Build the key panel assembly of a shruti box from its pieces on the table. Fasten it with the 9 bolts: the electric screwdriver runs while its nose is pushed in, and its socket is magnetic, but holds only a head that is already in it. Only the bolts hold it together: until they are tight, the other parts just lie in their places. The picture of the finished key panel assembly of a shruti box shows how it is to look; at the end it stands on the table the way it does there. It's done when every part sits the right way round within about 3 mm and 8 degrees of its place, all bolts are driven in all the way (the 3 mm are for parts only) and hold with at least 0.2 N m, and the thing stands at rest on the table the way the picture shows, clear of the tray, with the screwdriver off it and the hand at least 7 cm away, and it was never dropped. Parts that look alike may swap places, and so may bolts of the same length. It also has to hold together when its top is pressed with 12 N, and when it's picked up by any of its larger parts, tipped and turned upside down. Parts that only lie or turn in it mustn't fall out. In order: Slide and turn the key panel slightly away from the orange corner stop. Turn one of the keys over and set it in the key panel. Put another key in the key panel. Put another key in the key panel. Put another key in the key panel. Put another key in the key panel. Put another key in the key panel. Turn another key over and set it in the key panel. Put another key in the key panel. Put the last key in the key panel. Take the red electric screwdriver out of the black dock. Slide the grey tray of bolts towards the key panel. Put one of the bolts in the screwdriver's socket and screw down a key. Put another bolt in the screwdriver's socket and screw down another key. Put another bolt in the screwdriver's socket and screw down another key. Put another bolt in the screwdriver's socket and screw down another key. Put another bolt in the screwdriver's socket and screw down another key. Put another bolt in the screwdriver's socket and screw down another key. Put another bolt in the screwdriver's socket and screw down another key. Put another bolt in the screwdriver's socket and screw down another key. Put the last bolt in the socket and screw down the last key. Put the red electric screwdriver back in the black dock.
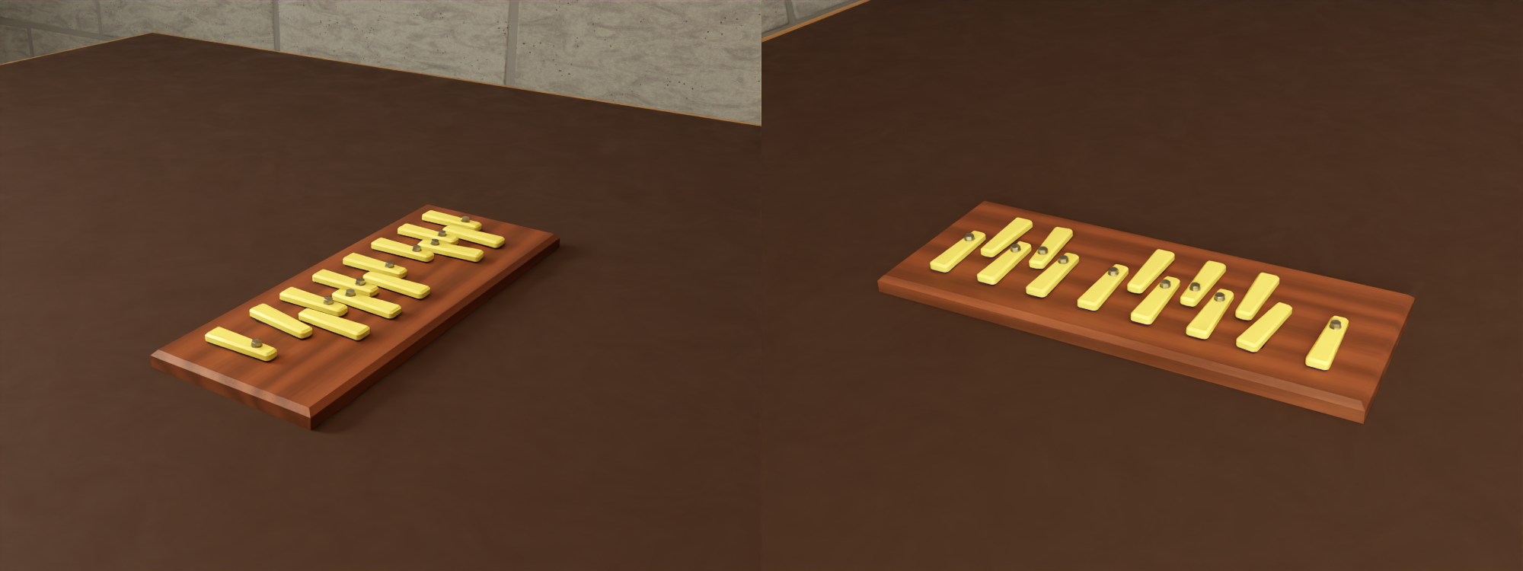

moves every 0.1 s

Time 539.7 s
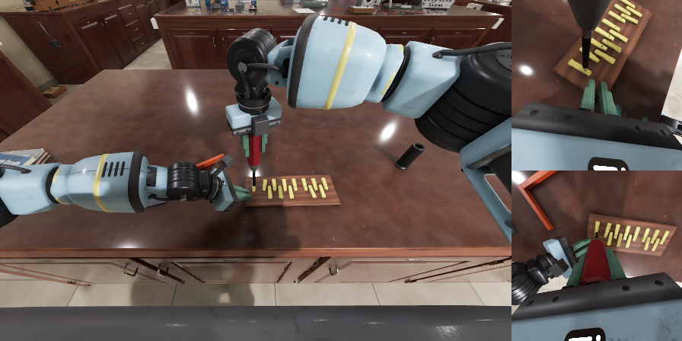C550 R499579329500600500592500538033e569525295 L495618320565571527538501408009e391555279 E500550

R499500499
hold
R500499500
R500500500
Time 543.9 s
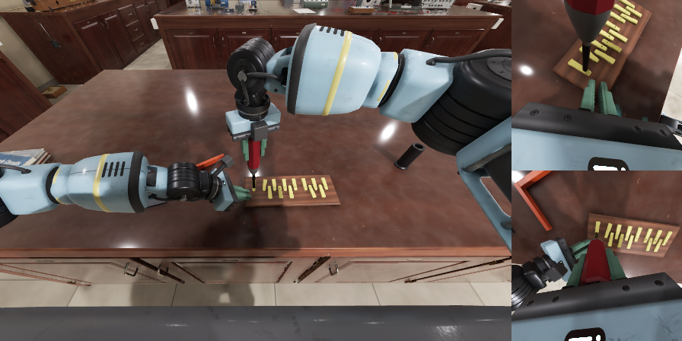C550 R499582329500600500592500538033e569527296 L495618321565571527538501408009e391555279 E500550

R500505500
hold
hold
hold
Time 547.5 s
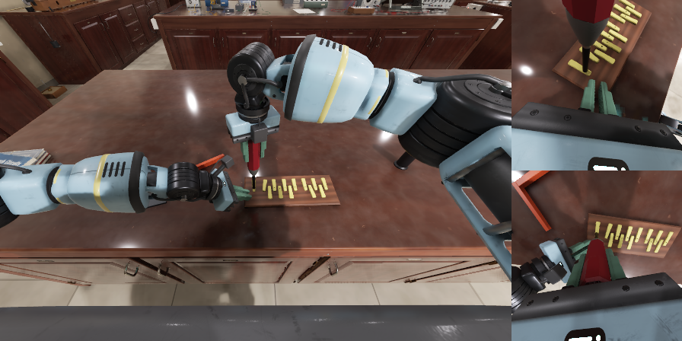C550 R499584329500600500592500538033e569533296 L495618321565571527538501408009e391555279 E500550

hold
hold
hold
R500505500
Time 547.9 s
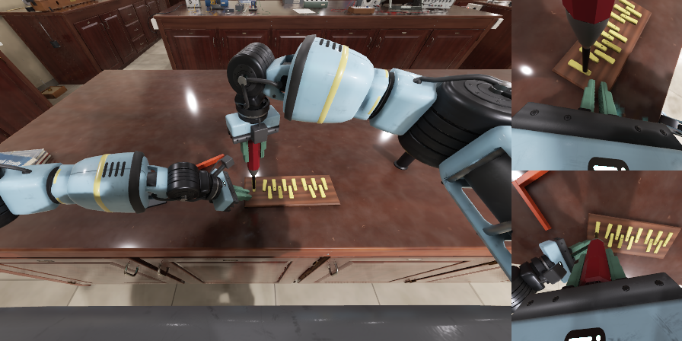C550 R499584329500600500592500539033e569533296 L495618321565571527538501408009e391555279 E500550

hold
hold
hold
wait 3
Re501516501
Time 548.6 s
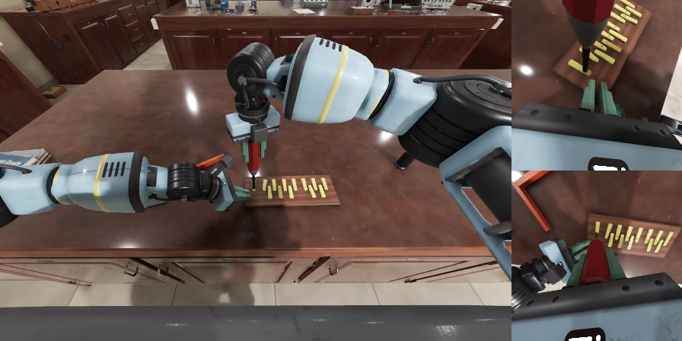C550 R499583329500600500592500538033e569533296 L495618321565571527538501408009e391555279 E500550

hold
hold
hold
hold
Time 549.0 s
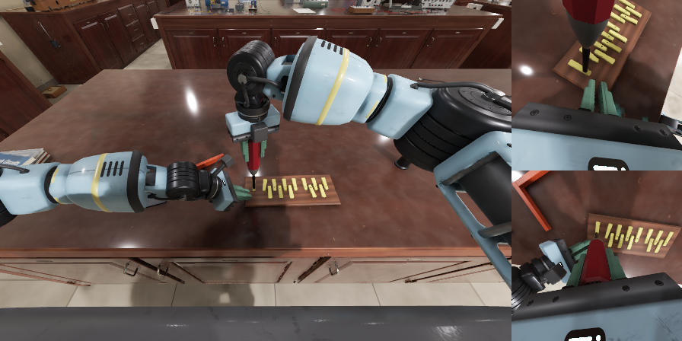C550 R499583329500600500592500538033e569536296 L495617320565571528538501408009e390555279 E500550

hold
hold
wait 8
L500503500500500500491
R500504500 L501507500
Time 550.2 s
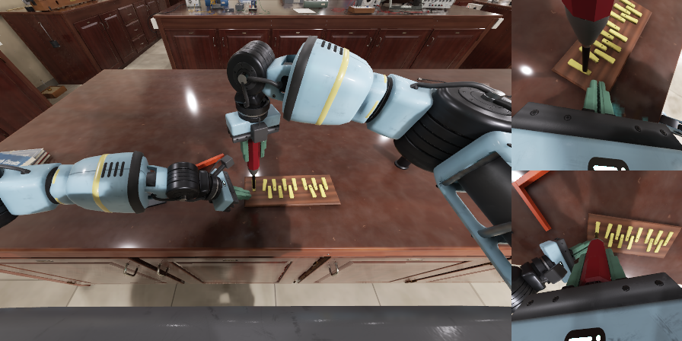C550 R499583329500600500592500538033e569536296 L495618320565571528538501408000e391555279 E500550

R500503500 L501509500
R500502500 L500507500
R500500500
R500499501 L500503500
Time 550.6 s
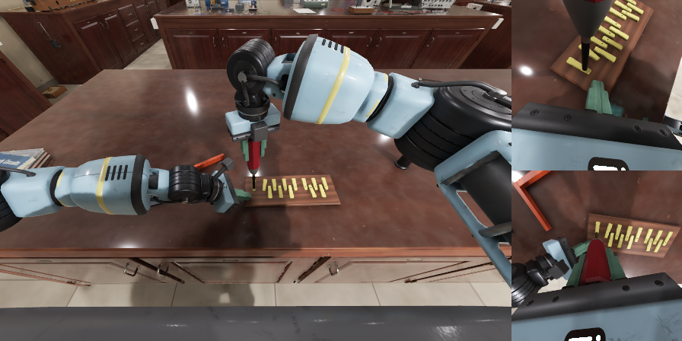C550 R499582329500600500592500538033e569536296 L495620320565570528538501408000e391557279 E500550

R500498501
R500497500
R500494500
R500490500
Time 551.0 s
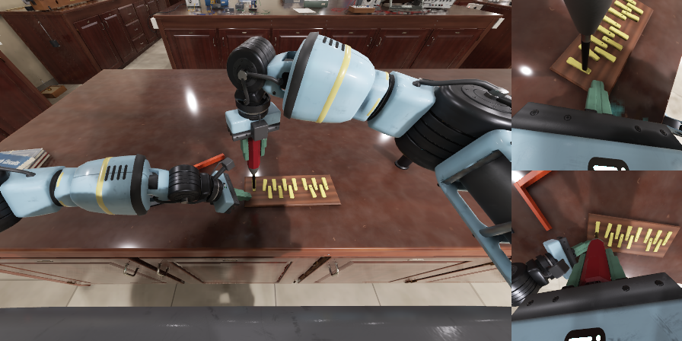C550 R499582329500600500592500538033e569535296 L495620320566570528538501408000e391556279 E500550

R500489500 L500499500
R500494500 L500492500
L494486502496497501500
L483486504491492502500e493482498
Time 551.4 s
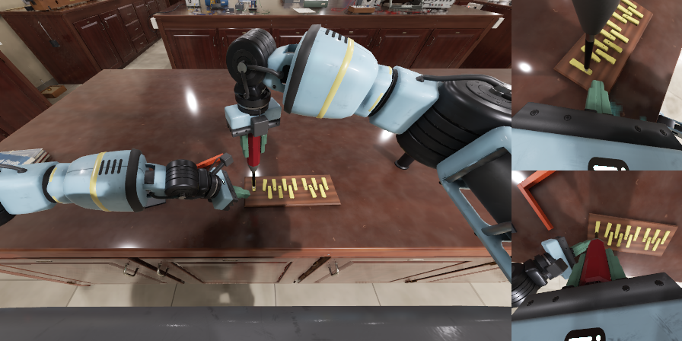C550 R499579329500600500592500538033e568534296 L493616321564572527541497409000e390554279 E500550

R500495500500500501500 L473489505486487504514
R499490500499500502500 L465494507482482505510
R498488501497500507500 L460497508480479506500
R495489503494500515500 L458498508480478506500e489486493
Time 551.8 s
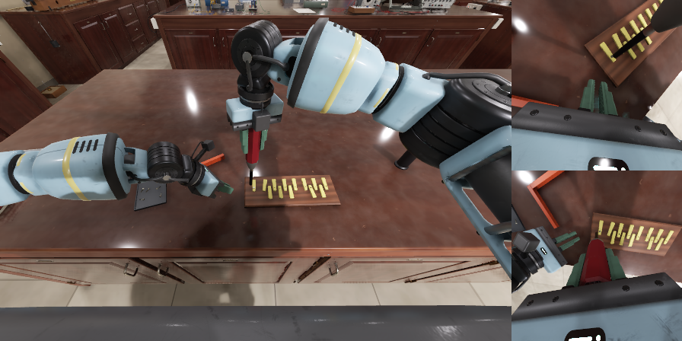C550 R498576329492600497592509538033e570534296 L478614324551583522565479427010e385548276 E500550

R493491504491500522500 L458499508481477507500
R493493505490500525500 L457500509483476508500
R493493505491500523500 L457500509484476509500
R493494503492500520500 L457500509485475509500
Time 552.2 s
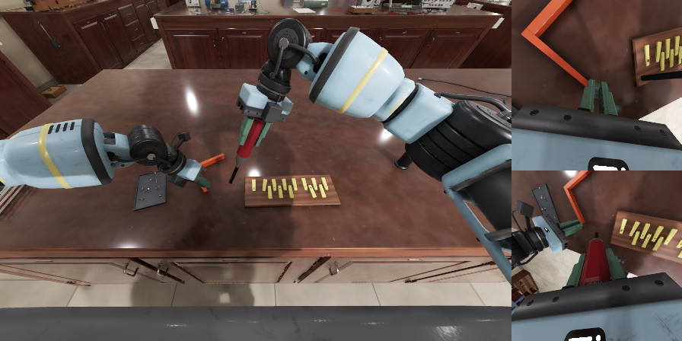C550 R495572331459590483583544534033e577542295 L459613327535593515589473462010e381543273 E500550

R494495502494500516500 L458499509486474509500e498488498
R496496502495500512500 L458499508487474510500
R498497502497500508500 L459498508489475510500
L460500507491476510500
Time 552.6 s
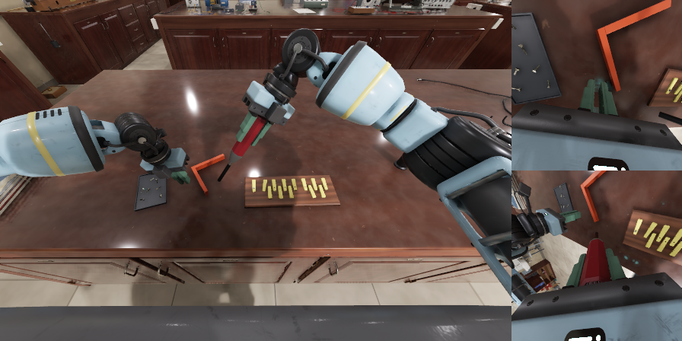C550 R494572332446581478575558531033e579548295 L443614330519598508598481498010e381540273 E500550

L462500508493477510500
L463501508494479509500
L466503507495482508500
L468505506496485507500e501497501
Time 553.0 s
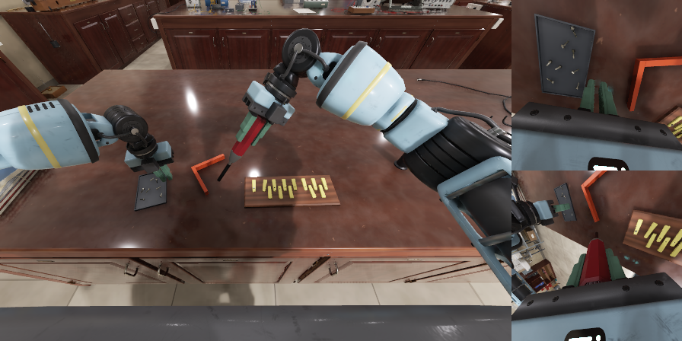C550 R494572332446581478575559531033e579548295 L427614334505600502595495531010e381539273 E500550

L473507505498490505500
L478508505499495503500
L482510504
L485509504
